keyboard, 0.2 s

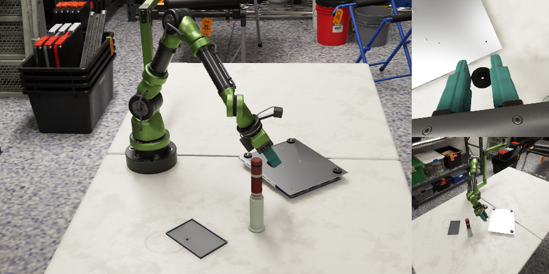R 157 885 1512, 49 86 14, 27 0 -96, 26. Camera 1019, -2 47 88, 100 4 0

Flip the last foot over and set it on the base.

> d15 f5 i2 e1 l6 x4
